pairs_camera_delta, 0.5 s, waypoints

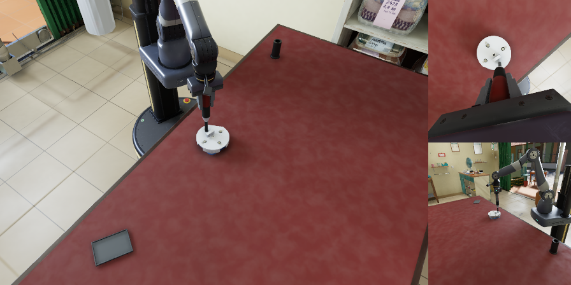R -29 -135 1110, 0 62 78, -92 31 -25, 31. Base. Camera 966, 0 -62 -78

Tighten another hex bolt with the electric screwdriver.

position x=+0 y=-7 z=-9 rotation rx=+0.1 ry=-1.8 rz=-2.4 grip=-31 | base forward=+0 left=+0 turn_left=+0.0
